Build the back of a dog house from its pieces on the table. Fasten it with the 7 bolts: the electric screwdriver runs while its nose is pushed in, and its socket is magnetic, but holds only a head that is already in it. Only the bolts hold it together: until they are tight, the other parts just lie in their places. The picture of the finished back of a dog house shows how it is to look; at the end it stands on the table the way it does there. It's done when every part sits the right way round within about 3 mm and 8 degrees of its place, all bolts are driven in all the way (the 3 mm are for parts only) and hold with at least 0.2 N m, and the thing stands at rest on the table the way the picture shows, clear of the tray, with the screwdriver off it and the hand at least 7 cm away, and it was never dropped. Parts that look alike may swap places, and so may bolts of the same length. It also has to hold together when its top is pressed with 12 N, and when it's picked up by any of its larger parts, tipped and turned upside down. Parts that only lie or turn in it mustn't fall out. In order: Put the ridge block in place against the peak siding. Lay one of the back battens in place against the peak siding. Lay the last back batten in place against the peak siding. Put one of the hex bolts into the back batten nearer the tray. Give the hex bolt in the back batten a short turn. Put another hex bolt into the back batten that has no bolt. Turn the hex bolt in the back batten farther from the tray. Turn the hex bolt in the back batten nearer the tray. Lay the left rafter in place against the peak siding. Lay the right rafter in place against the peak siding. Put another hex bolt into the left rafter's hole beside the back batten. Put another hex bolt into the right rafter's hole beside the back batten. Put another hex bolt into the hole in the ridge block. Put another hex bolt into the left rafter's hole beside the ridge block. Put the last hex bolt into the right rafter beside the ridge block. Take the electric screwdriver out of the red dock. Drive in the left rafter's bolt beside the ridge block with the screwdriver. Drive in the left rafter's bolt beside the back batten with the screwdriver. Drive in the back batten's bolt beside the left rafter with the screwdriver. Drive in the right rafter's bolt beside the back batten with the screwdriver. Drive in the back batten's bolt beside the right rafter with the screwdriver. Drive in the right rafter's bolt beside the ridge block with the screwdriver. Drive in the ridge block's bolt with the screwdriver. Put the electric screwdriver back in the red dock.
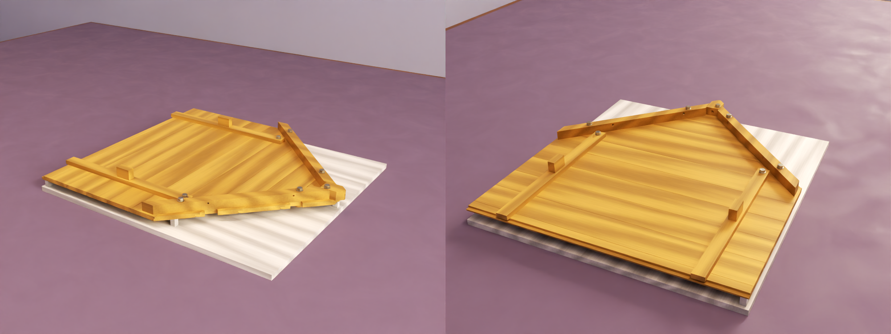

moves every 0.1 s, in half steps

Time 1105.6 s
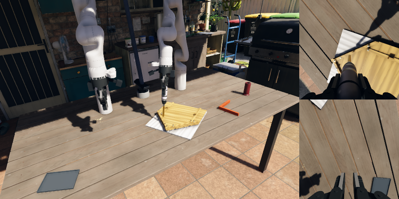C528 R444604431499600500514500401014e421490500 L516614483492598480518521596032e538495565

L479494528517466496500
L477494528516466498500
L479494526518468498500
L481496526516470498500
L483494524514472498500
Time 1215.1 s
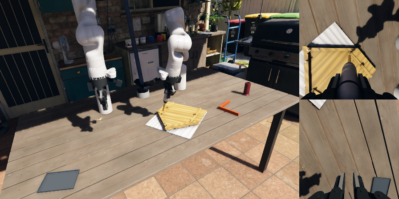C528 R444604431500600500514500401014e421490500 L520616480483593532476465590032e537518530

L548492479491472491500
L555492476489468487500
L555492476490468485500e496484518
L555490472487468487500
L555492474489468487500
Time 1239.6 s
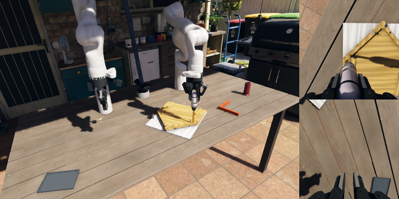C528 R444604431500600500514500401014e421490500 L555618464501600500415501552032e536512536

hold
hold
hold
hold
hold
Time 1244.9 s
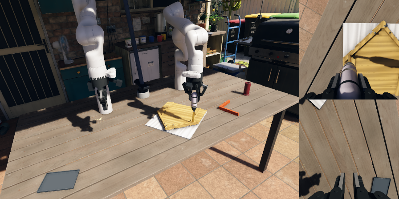C528 R444604431500600500514500401014e421490500 L555618464501600500415501552032e536512536

hold
L500512502
hold
hold
hold
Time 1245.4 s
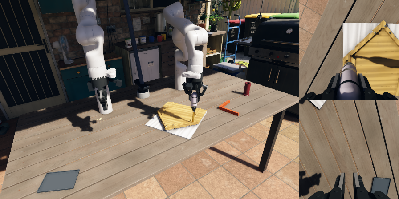C528 R444604431500600500514500401014e421490500 L555618464501600500415501552032e536512536

hold
L500512502
hold
hold
hold
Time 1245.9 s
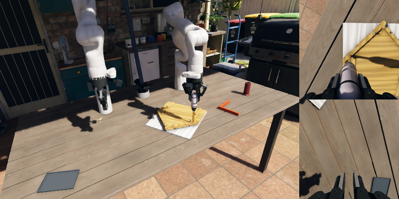C528 R444604431500600500514500401014e421490500 L555619464501600500415501552032e536512536

hold
hold
hold
hold
L500512502
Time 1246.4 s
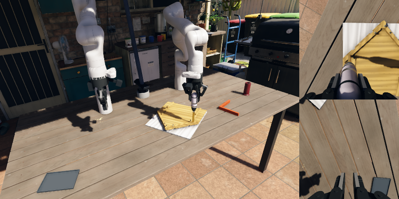C528 R444604431500600500514500401014e421490500 L555619464501600500415501552032e536512536

hold
hold
hold
hold
hold
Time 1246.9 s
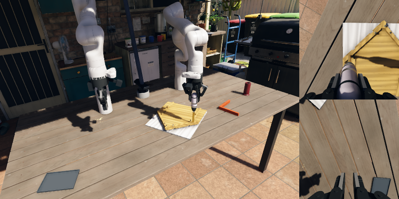C528 R444604431500600500514500401014e421490500 L555619464501600500415501552032e536513536

hold
L500512502
hold
hold
hold
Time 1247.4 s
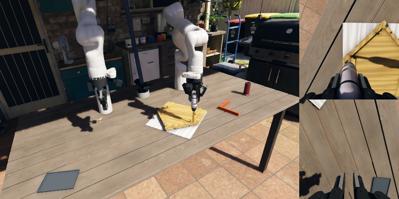C528 R444604431500600500514500401014e421490500 L555619464501600500415501552032e536513536

hold
hold
hold
hold
hold
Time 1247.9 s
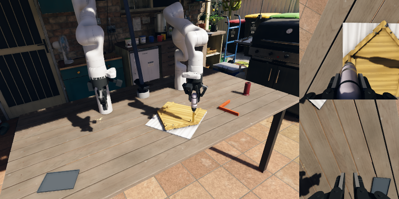C528 R444604431500600500514500401014e421490500 L555619464501600500415501552032e536513536

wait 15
L500506502
L498500502498500498500
L491498505497500494500
L485500508493500489500
L481502512490500485500
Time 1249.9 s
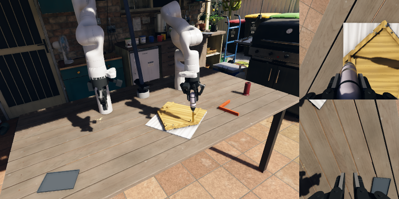C528 R444604431500600500514500401014e421490500 L553618466507600496415509552032e533511539

L476502516488500481500
L474506515488500479500
L474506515488500479500
L476508514488500481500
L478508514488500481500
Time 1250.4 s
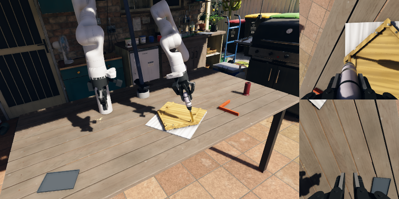C528 R444604431500600500514500401014e421490500 L546620470527595484419531549032e518509551

L481508512490500483500
L487506509493500487500
L494498503497500494500
L500492500
L502480500
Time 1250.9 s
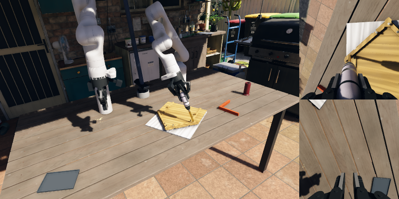C528 R444604431500600500514500401014e421490500 L543620472534592480422540548032e510510557

L502472500e503492510
L504474496503500506500
L513484495509500513500
L525490493512500521500
L529490493517500528500
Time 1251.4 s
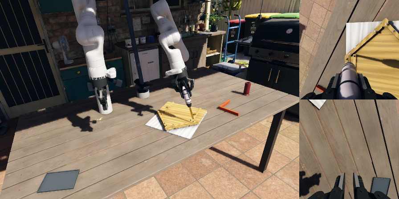C528 R444604431500600500514500401014e421490500 L547615471524596486418527550032e517507554

L533490491519500532500
L531490491519500532500
L527494493513500526500
L517496494510500517500
L508500497505500511500
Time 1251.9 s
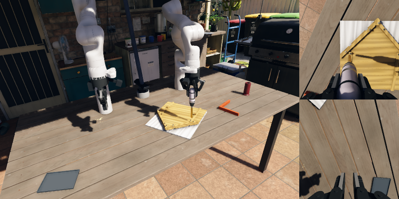C528 R444604431500600500514500401014e421490500 L553614469502600499415502552032e534508542

hold
L502502500
L498500500
hold
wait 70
L498500500
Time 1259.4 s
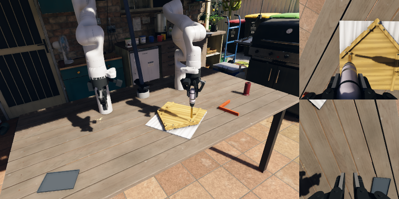C528 R444604431500600500514500401014e421490500 L554614469501600499415501552032e536508541

L496504498
L496506498
L496508498
L496506498
L496506500
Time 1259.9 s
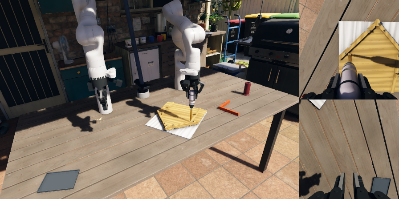C528 R444604431500600500514500401014e421490500 L553616468501600499415501552032e535509540

L498504500
L500502500
L500502500
L500502498
hold
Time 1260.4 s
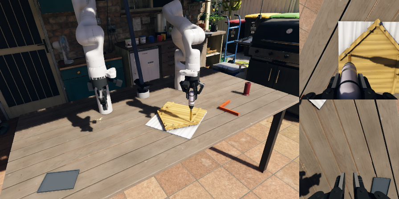C528 R444604431500600500514500401014e421490500 L552618468501600500415501552032e535510540

L500502500
L500502500500500500500
hold
hold
L502504500
hold
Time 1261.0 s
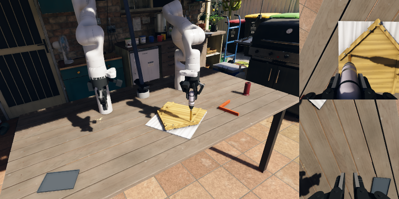C528 R444604431500600500514500401014e421490500 L552618468501600500415501552032e535510540

hold
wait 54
L500506500
L500508500
L500510500
L500512500e490506497
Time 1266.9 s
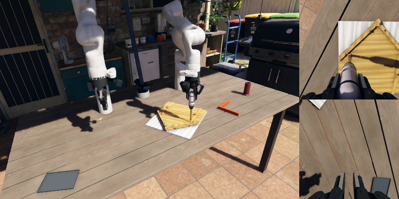C528 R444604431500600500514500401014e421490500 L552618468501600500415501552032e535510539

L500514502
L502514502
L502512502
hold
hold
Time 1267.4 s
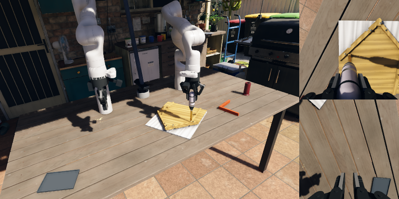C528 R444604431500600500514500401014e421490500 L553619468501600500415501552032e534510539

hold
hold
hold
hold
L500512502
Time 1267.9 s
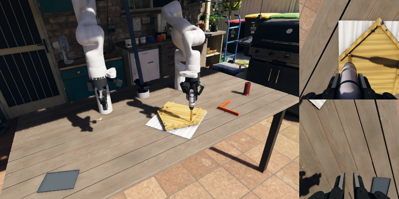C528 R444604431500600500514500401014e421490500 L553619468501600500415501552032e534510539

hold
hold
hold
hold
hold
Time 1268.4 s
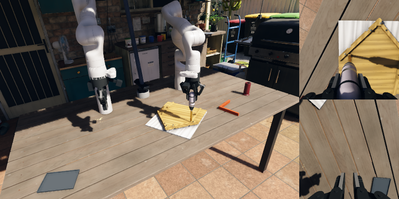C528 R444604431500600500514500401014e421490500 L553619468501600500415501552032e534510539

hold
hold
hold
hold
hold
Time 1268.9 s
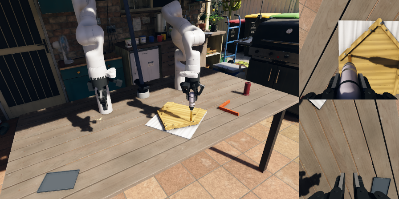C528 R444604431500600500514500401014e421490500 L553619468501600500415501552032e534510539

hold
hold
hold
hold
hold
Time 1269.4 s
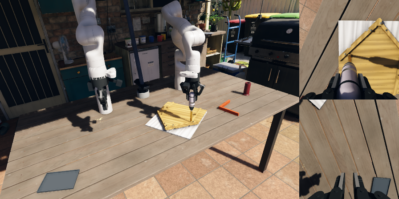C528 R444604431500600500514500401014e421490500 L553619468501600500415501552032e534510539

hold
hold
hold
hold
hold
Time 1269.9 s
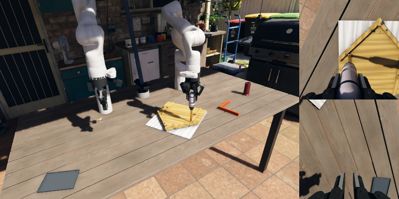C528 R444604431500600500514500401014e421490500 L553619468501600500415501552032e534511539

hold
hold
hold
hold
hold
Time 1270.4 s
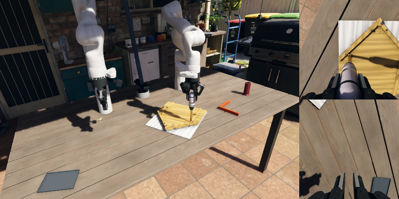C528 R444604431500600500514500401014e421490500 L553619468501600500415501552032e534511539

hold
hold
hold
hold
hold
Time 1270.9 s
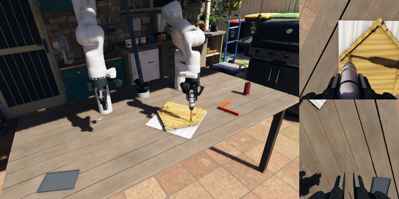C528 R444604431500600500514500401014e421490500 L553620468501600500415501552032e534511539

hold
hold
hold
hold
hold
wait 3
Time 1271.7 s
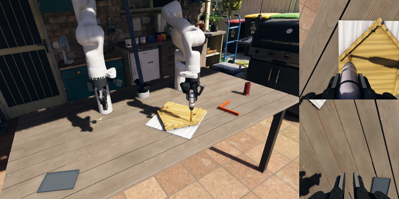C528 R444604431500600500514500401014e421490500 L553620468501600500415501552032e534511539

hold
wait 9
L500508502
L500510502
hold
L500510502
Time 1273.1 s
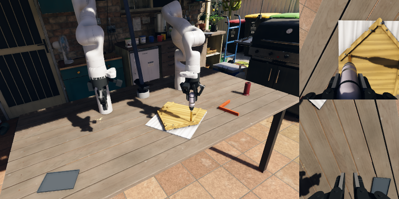C528 R444604431500600500514500401014e421490500 L553620468501600499415501552032e534511539

L500512502
hold
hold
hold
hold
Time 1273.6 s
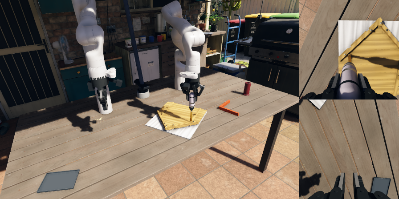C528 R444604431500600500514500401014e421490500 L553620468501600500415501552032e534511539

hold
hold
L500510502
hold
hold
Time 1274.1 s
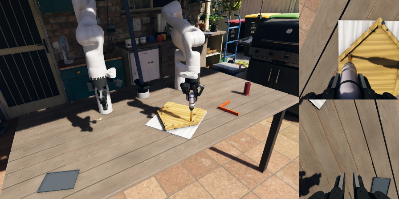C528 R444604431500600500514500401014e421490500 L553620468501600500415501552032e534511539

L500510502
hold
hold
L500510502
hold
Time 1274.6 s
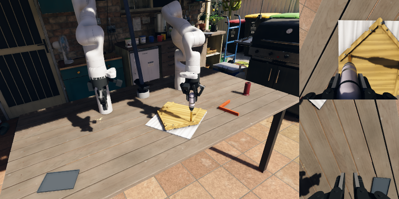C528 R444604431500600500514500401014e421490500 L553620468501600500415501552032e534511539

L500512502
hold
hold
hold
L500510502
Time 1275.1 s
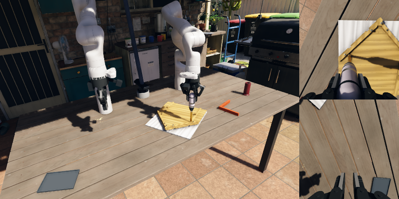C528 R444604431500600500514500401014e421490500 L553621468501600500415501552032e534511539

hold
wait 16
L498504502
L496498502498500496500
L489498505495500491500
L483500510491500487500
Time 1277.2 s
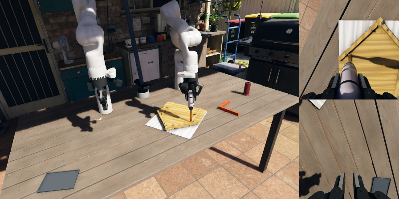C528 R444604431500600500514500401014e421490500 L551620469506600497415506552032e532510541

L478502514490500485500
L476504516488500481500
L474506515488500479500
L474506515488500479500
L476508516488500481500
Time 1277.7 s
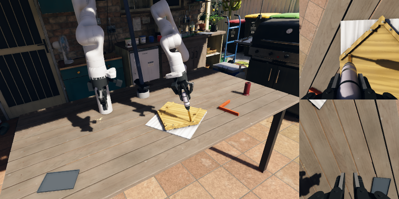C528 R444604431500600500514500401014e421490500 L544621473525596485418529550032e518508553

L478508514488500481500
L483506510492500485500
L489502507495500489500
L496496504496500496500
L498486500
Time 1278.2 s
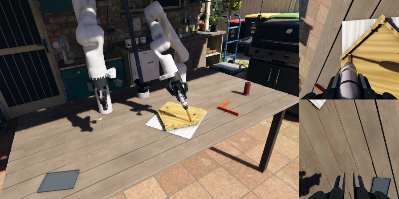C528 R444604431500600500514500401014e421490500 L541622476534592479422540548032e508509560

L498472498500500500500
L495466493502500504500
L486470482507500509500
L475480471510500515500e522508462
L458484457516500524500
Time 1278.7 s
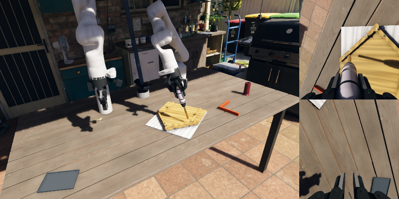C528 R444604431500600500514500401014e421490500 L536615471526595485419530550032e512508557

L453488451519500530500
L453488447519500532500
L457490451517500530500
L468494464512500521500
L478498478506500515500
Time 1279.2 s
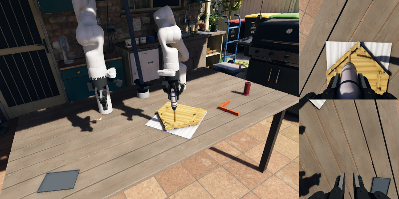C528 R444604431499600500514500401014e421490500 L527612460505600498415505552032e522516538

L489502489503500508500
L496502496
L498502500
hold
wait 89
L500500498
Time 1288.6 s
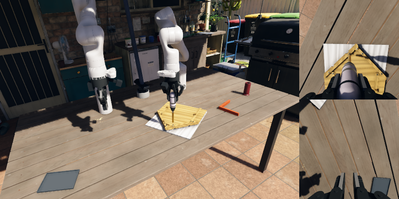C528 R444604431500600500514500401014e421490500 L525613459501600500415501552032e523518535

L500502498
L500506496
L500508496
L500508498
L500506498
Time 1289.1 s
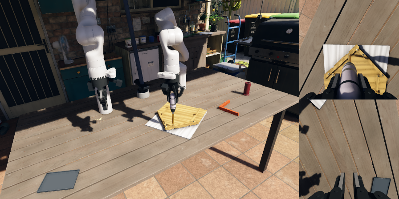C528 R444604431500600500514500401014e421490500 L525615458501600500415501552032e523519534

L500504498
L500504500
L500502500
L500502500
hold
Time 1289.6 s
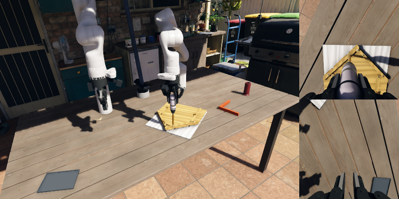C528 R444604431500600500514500401014e421490500 L525616458501600500415501552032e523519534

L500502500
L500502500
L500504500
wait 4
L498504500
hold
hold
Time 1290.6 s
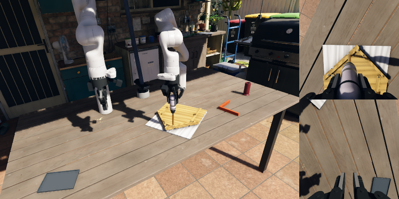C528 R444604431500600500514500401014e421490500 L525616458501600500415501552032e523519534

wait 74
L500506500
L500508500
L500510500
L500512500
L500514502
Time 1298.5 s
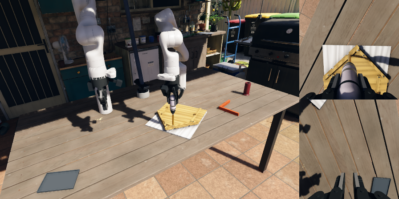C528 R444604431500600500514500401014e421490500 L525617458501600500415501552032e523520534

L500516502
hold
L502512502
hold
L500512502
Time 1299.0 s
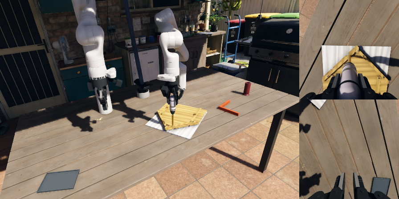C528 R444604431500600500514500401014e421490500 L525618458501600500415501552032e523519534

Le490506499
L500512502
hold
hold
hold
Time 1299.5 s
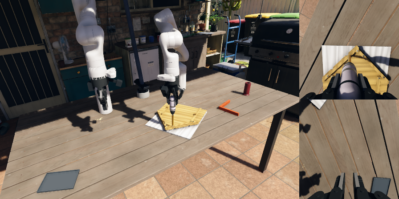C528 R444604431500600500514500401014e421490500 L525618458501600499415501552032e522520534

L500512502
hold
hold
hold
L502512502
